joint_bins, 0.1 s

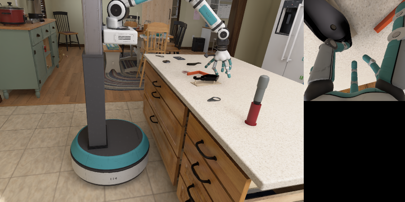R joints 19 57 75 10 38 -37, 722 -195 831, 20 4 -98, 96 19 21, 50, tips 0 -33 147, 113 -36 129, 19 27 147, -20 26 147, -113 -37 129. Torso joints 695. Base. Camera -51 -1357 1184, 23 88 -41, 97 -23 6

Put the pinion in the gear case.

129 124 133 128 129 128 83 128 128 128 128 128 128 128 128 128 128 128 128 128 128 128 128 128 128 128
